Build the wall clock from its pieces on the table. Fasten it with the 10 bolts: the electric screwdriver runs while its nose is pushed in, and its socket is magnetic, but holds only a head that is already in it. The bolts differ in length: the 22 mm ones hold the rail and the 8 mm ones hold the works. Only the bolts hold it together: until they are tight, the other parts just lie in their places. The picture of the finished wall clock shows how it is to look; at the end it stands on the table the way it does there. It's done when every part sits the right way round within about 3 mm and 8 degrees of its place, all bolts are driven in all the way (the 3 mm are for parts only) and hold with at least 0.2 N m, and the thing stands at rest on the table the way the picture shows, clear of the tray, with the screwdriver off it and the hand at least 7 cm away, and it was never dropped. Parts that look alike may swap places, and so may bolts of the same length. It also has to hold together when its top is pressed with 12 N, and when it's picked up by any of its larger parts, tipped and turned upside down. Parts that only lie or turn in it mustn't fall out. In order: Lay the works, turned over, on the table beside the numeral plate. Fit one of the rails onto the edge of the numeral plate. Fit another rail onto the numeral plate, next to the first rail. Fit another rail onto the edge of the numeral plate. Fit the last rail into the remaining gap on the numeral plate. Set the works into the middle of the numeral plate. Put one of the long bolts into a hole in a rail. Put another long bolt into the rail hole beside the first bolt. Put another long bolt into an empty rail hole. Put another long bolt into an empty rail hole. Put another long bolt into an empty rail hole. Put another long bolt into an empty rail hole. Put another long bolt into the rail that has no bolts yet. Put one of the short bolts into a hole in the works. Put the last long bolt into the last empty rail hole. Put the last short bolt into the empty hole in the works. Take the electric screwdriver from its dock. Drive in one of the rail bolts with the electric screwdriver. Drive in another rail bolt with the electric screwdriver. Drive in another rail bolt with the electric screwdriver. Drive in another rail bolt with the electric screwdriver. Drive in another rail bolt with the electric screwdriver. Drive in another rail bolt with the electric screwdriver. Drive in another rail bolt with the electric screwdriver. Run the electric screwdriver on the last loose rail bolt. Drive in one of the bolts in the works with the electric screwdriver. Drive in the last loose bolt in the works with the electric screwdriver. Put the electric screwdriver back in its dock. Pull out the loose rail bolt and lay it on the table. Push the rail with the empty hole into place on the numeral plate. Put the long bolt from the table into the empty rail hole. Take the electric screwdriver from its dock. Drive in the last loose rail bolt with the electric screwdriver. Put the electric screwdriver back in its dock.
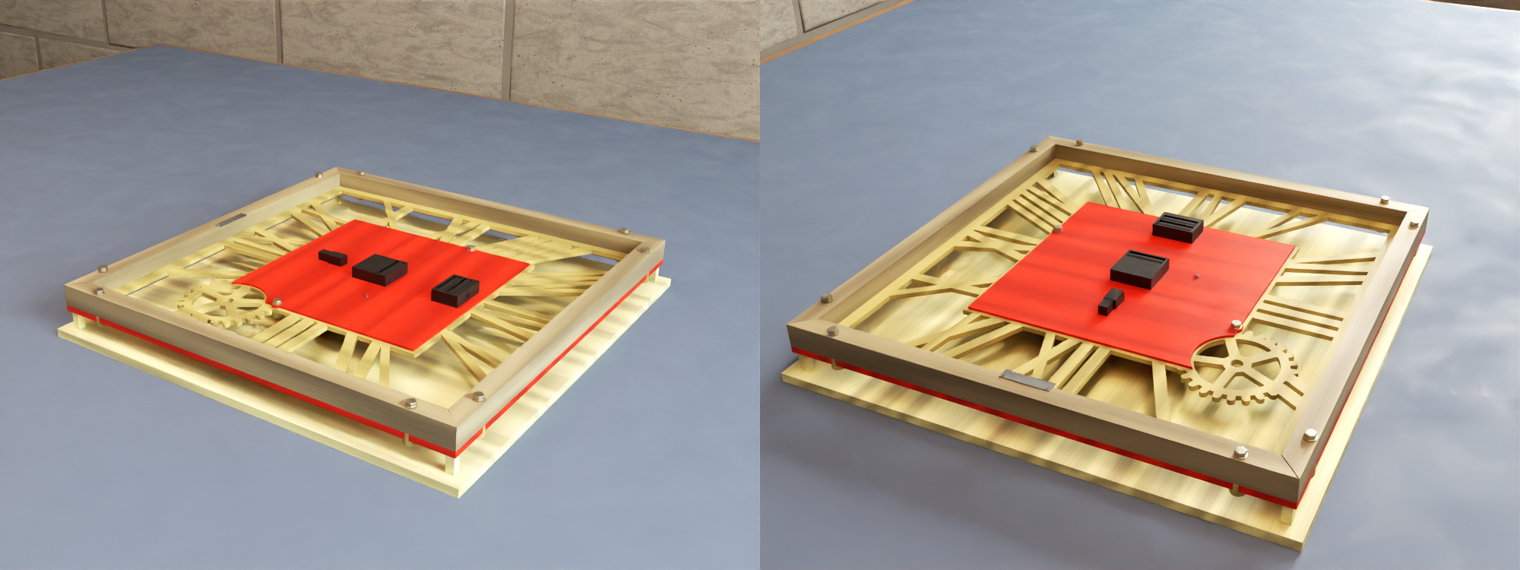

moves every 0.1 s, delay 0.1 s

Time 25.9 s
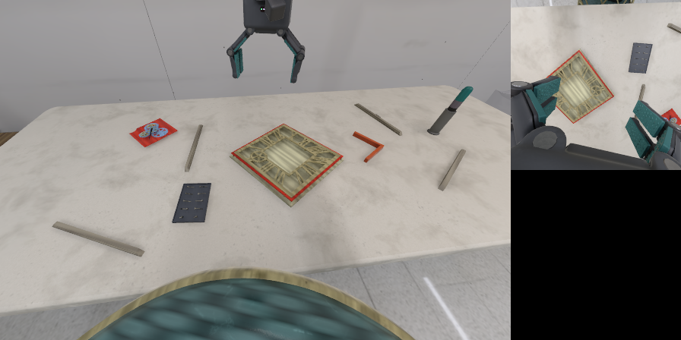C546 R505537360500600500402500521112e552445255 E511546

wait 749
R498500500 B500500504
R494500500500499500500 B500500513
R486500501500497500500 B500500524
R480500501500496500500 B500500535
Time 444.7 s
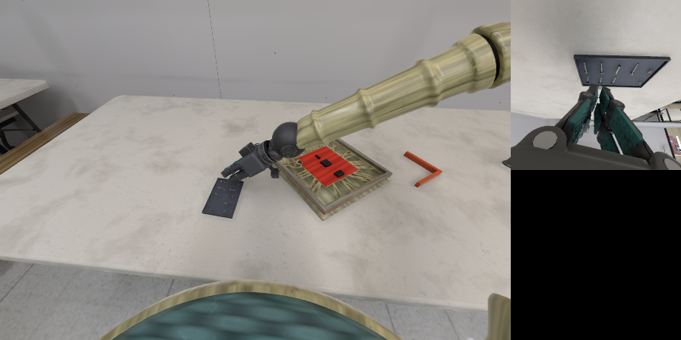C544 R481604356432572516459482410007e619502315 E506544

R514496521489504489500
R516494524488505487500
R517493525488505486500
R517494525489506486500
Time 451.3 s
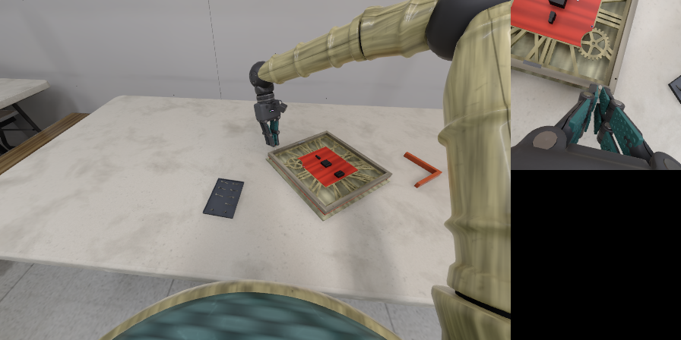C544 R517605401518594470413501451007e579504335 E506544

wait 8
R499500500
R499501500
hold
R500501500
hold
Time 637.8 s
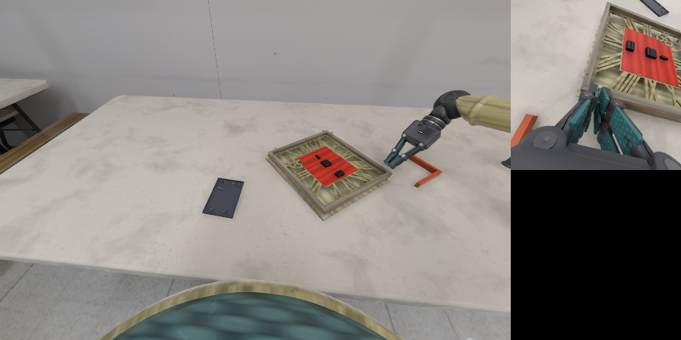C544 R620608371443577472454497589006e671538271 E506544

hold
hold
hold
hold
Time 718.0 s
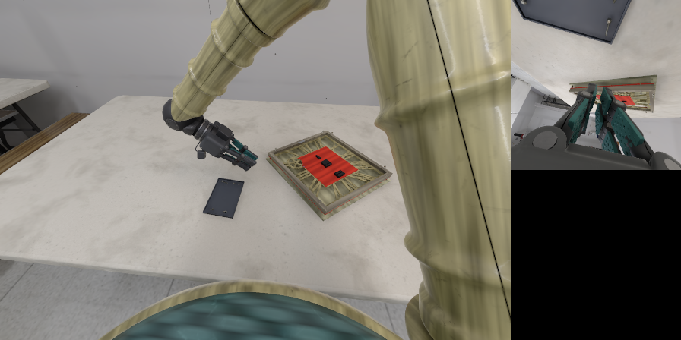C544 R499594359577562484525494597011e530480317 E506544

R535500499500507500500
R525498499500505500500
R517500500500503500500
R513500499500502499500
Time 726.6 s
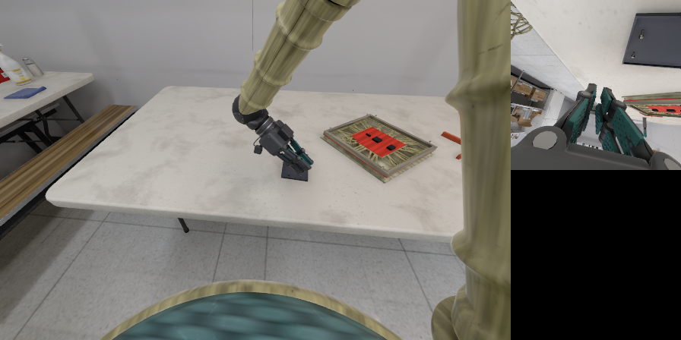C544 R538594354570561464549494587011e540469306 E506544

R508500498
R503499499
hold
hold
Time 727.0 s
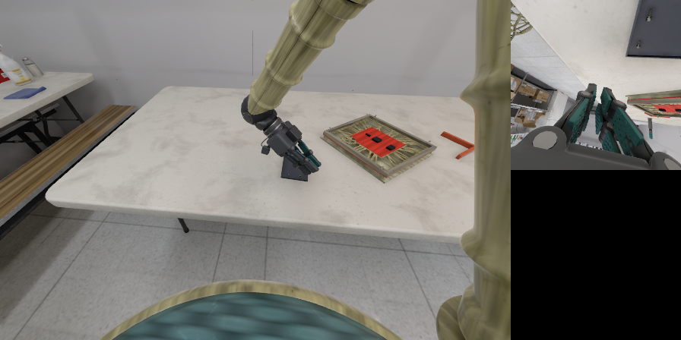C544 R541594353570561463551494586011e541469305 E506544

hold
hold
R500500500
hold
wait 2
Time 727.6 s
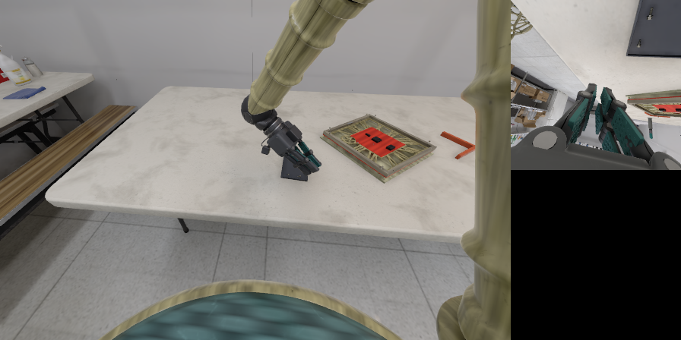C544 R541594353570561463551494586011e541469306 E506544

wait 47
R500500500500500500505
R500501506500498500500
R500503514499496499500
R501507524499493497500e492512514
R502510533498490496497
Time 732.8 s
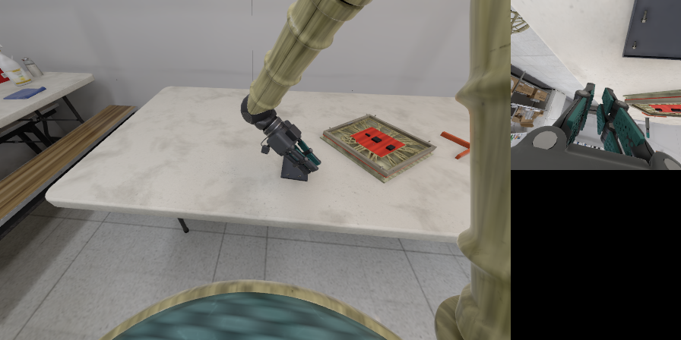C544 R541595357572560465547494588016e539471309 E506544

R502511540498488496500e488520521
R501512544497488495500
R503513545497487495500e485525523
R504514545497487494500
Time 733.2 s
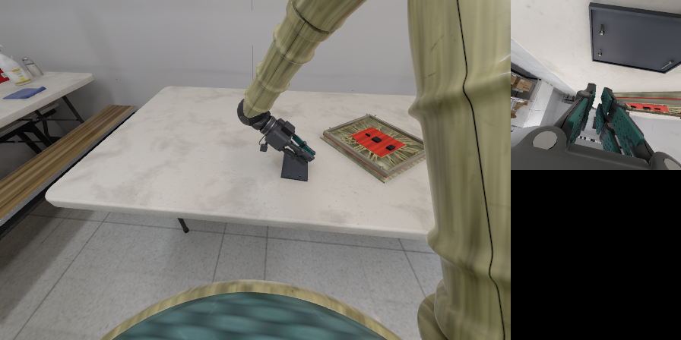C544 R542600375580554475532496595013e534481319 E506544

R505513542497488494500e487525521
R505512538497489494500
R504510530497491495500e493519514
R501506520498494496500e502515512
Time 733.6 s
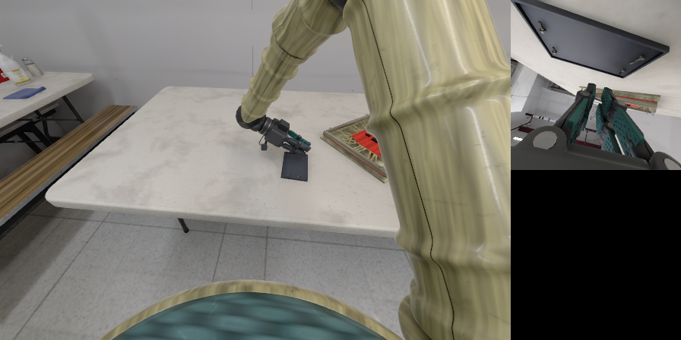C544 R545605392588546486517499599013e529492327 E506544

R500503511
hold
R500500501501499500500
hold
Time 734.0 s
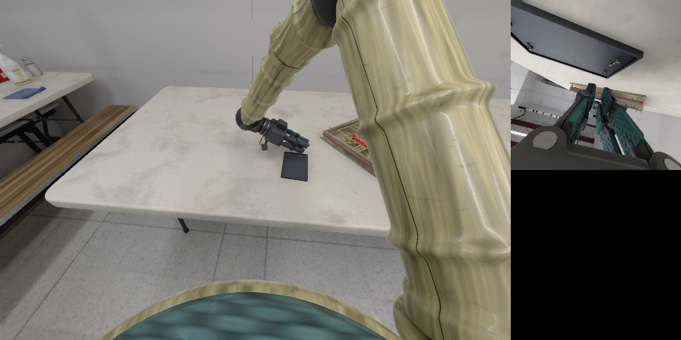C544 R545607396589544488513500599013e530494329 E506544

hold
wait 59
R500500499500500500503
R499503499503500499503e500500500
R499507499508500499503
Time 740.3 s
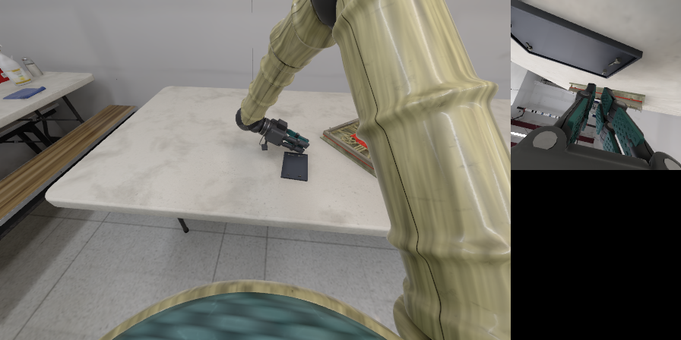C544 R545607396589544489513499599016e530494329 E506544

R499511498511500499495
R498511497512501498500e496502501
R498509498509501499500e507505505
R499509499e512506507
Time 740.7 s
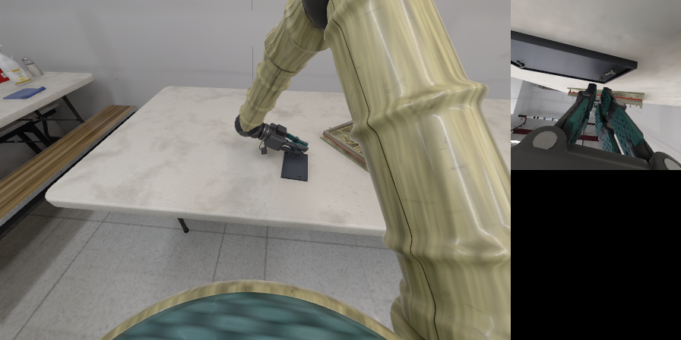C544 R544611395590543495513483598011e529495330 E506544

hold
R499502500
hold
hold
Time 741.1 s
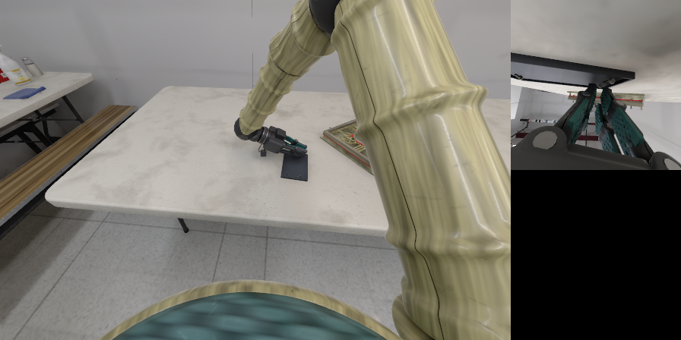C544 R544613395590543496513482597011e531496331 E506544

hold
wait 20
R500500500500500500497
hold
hold
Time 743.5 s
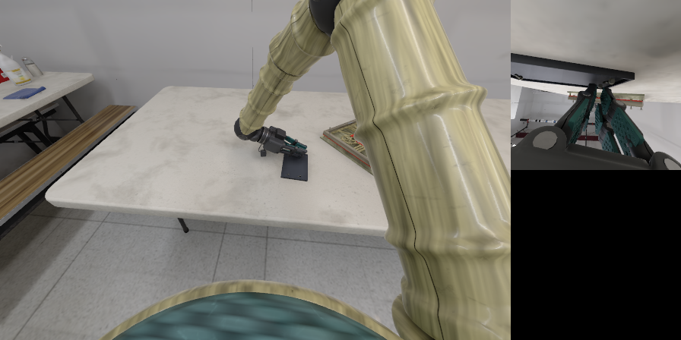C544 R544613395590543496513482597007e531496331 E506544

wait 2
R499500499
R499500497
R499500496
R499500496
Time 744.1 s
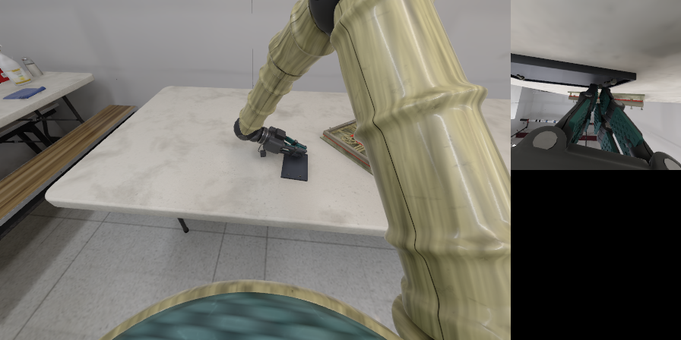C544 R543613394590543496513482597007e530496330 E506544

R499500497
R499500497e503499500
hold
R500500499500500500504
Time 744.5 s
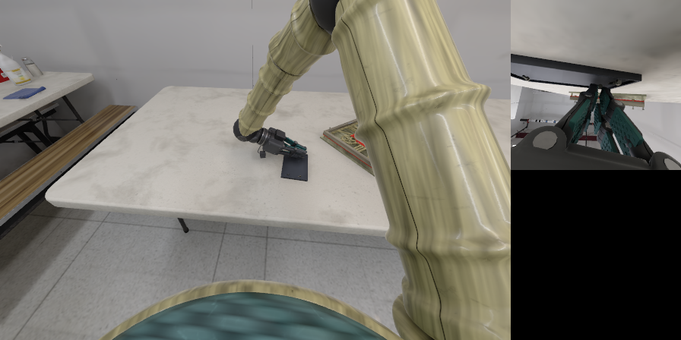C544 R543613393590543496513482597007e531495330 E506544

hold
R500500500500500500504
R501496500
R501491500498500500500
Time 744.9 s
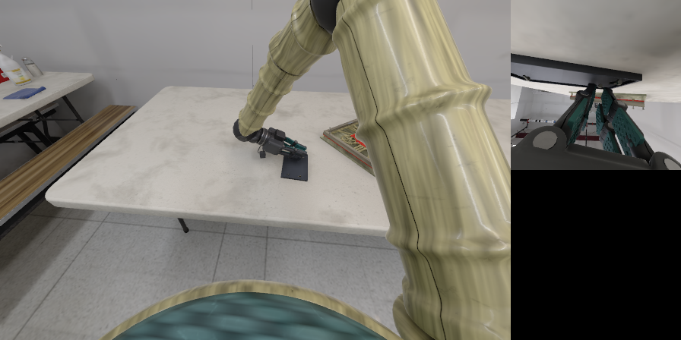C544 R543613393590543496513482597014e531495330 E506544

R501487501494500501500
R500488503489500501500
R500491504489499501500e511502504
R499494503491499501500
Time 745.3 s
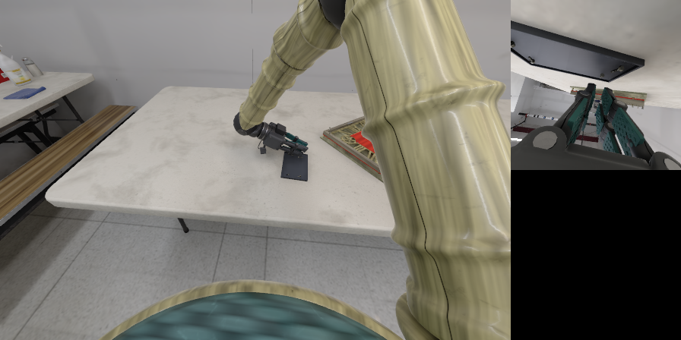C544 R543608394589544491513495599013e534494330 E506544

R500496501494500501500
hold
hold
hold
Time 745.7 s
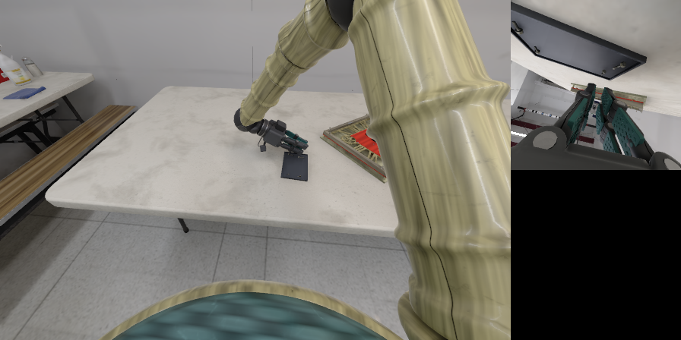C544 R543607394589544489513500599013e536494330 E506544

hold
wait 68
R500505500
R500511500
R499513500
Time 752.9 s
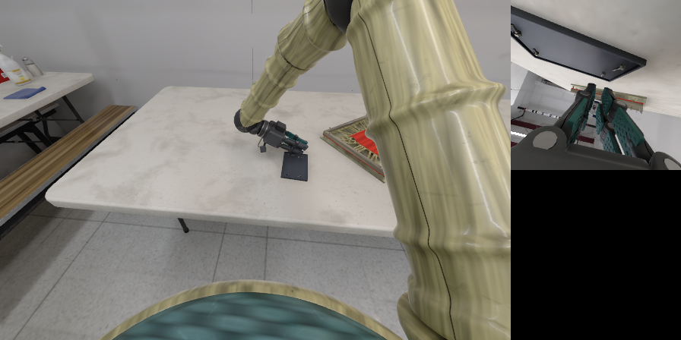C544 R543609394589544489513500599014e535496331 E506544

R499511500500499500500
R500508499e501505504
R500507499
R500505500
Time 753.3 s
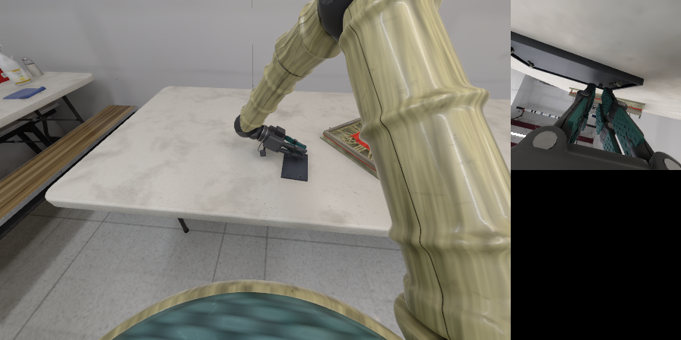C544 R543613394589544489512500599014e535498333 E506544

hold
hold
hold
hold
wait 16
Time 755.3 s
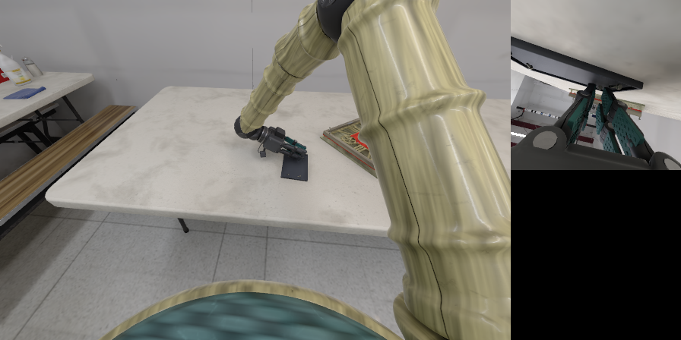C544 R543614394589544489512500599013e534498333 E506544

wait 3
R500501500500500500493
R500501500500500500493
R500501500500500500488
R499499500
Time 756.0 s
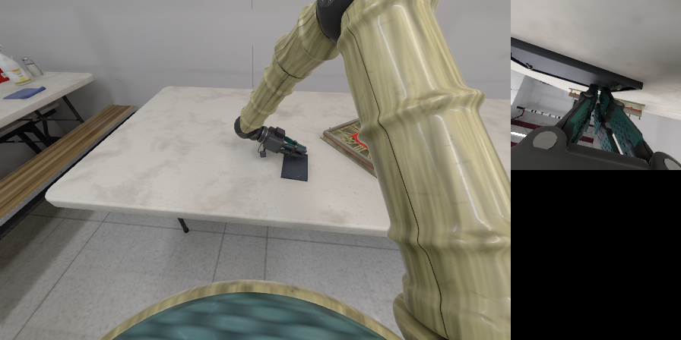C544 R543614394589543489512500599006e534498333 E506544

hold
R500501500
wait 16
R501494499
R502485499501500501500
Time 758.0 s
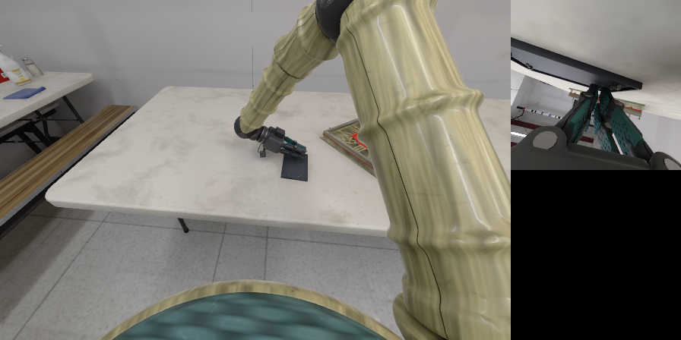C544 R543613394589544489512500599006e534498333 E506544

R509479496504501504500e517479488
R518480493508502508500
R527487490511504512500
R530493488512504513500e545472479
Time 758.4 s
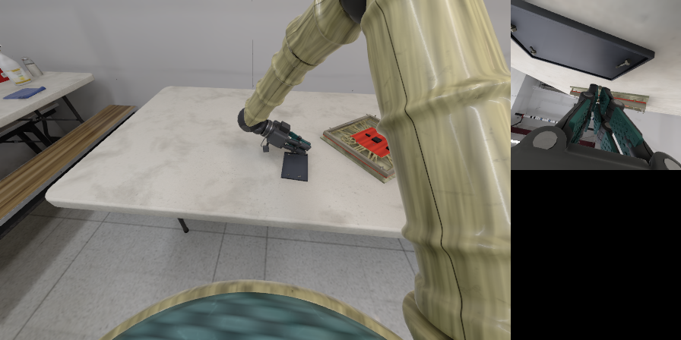C544 R549606392585551492514492599006e544487325 E506544

R530495487511504513500
R531496487511505514500e548477476
R530495488511506514500
R529496489511506514500e549483475
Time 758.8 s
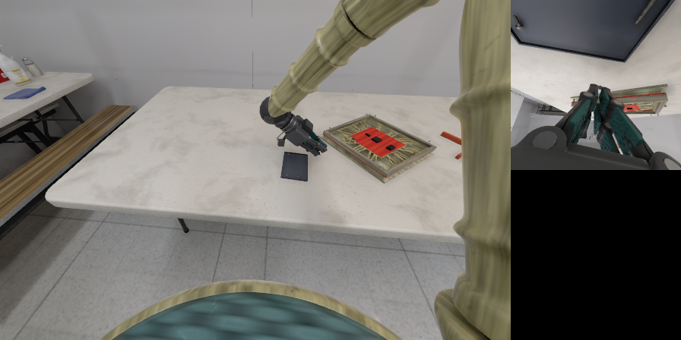C544 R562604386573568497524479595006e564477315 E506544

R529496489511506514500
R530496488511506514500e552487471
R530496487510506514500
R530496486509507514500e534485465
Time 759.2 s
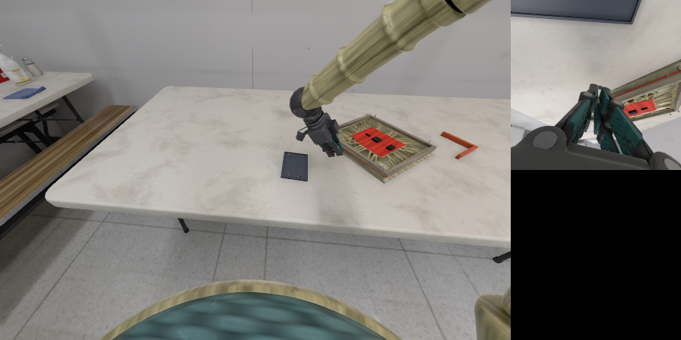C544 R574603381558582504537470588006e586471302 E506544

R530496486509507514500e521482463
R528494486509507514500e523485462
R529494486508507514500
R531495486507508515500e539496462
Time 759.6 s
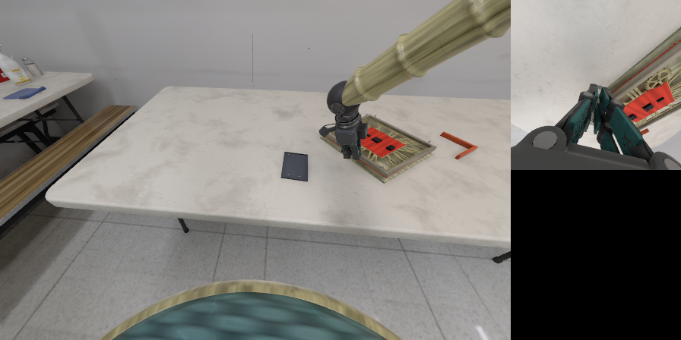C544 R587601375540591511553468579006e598465286 E506544

R530495486507508515500e530494462
R528494485507508515500e522493462
R528494486507508515500e521495464
R528495487506508515500e524499465
